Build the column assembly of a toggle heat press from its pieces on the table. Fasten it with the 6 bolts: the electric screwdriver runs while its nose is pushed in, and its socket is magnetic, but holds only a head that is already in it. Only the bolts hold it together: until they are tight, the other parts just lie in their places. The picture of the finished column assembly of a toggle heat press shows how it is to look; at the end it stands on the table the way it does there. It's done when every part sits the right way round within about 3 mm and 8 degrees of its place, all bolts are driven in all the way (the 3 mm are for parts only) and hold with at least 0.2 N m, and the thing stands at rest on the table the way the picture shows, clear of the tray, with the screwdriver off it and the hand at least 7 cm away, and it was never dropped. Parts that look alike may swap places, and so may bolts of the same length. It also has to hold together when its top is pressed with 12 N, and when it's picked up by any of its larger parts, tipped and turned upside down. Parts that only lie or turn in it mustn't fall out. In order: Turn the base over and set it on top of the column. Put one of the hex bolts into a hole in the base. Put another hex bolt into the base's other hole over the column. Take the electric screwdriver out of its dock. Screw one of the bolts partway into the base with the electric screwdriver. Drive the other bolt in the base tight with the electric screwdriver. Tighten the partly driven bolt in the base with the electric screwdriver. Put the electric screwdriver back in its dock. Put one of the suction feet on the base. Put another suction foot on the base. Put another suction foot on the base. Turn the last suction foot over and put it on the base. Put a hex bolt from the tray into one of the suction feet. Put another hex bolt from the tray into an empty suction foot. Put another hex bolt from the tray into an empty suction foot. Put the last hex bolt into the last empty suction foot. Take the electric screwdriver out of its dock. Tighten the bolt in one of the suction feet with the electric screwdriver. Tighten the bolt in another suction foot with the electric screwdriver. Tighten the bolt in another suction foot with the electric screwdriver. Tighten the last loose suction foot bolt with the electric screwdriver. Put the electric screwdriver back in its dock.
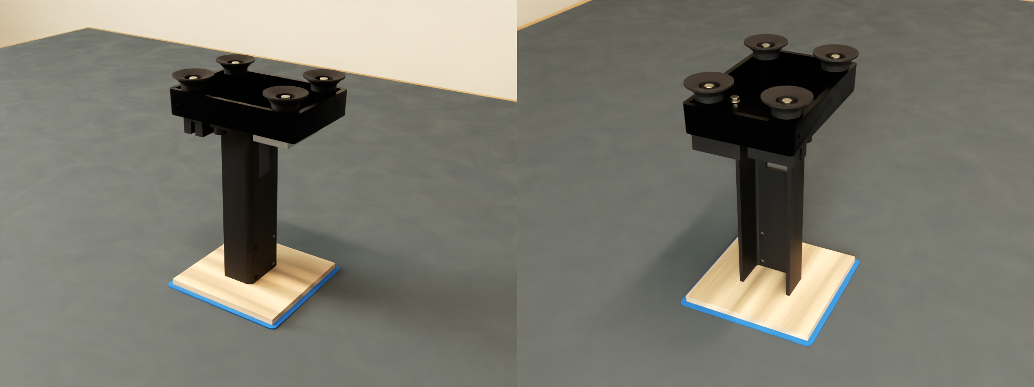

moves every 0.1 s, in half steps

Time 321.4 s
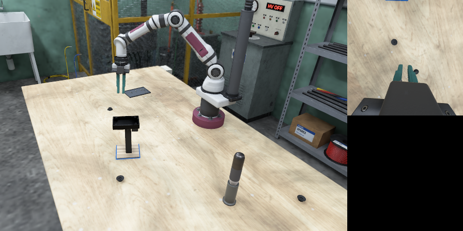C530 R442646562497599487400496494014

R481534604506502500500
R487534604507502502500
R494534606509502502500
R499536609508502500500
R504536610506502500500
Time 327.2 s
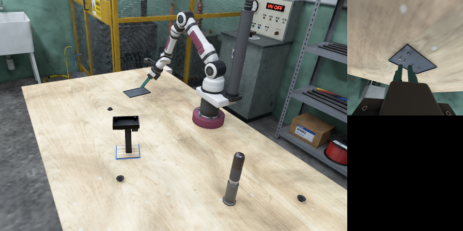C530 R462670637441579516474500404014

R516492489494446535500
R517494488494446537500
R517494488496444537500
R517494488500448534500
R514498492502458527500
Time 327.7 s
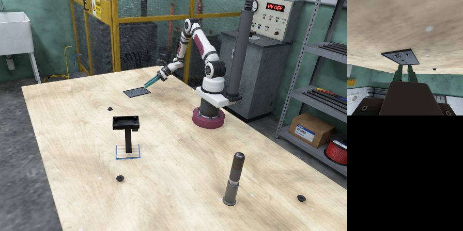C530 R467668634421557481522498403014

R509508495501470518500
R505522496501484510500
R502526499
hold
hold
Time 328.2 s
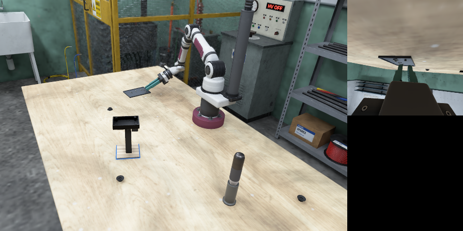C530 R468672633419552473532500405014

R500500500
hold
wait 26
R500502500500502500496
R498508501500508500500
R499516502500512500500
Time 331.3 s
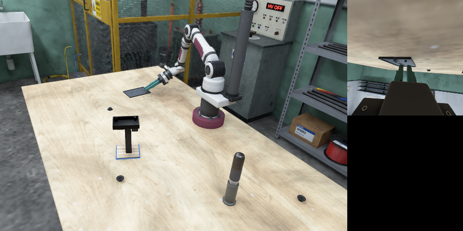C530 R468673633418552476528500404009

R501516502
R500514500500504500500
R500510500
R500508500
hold
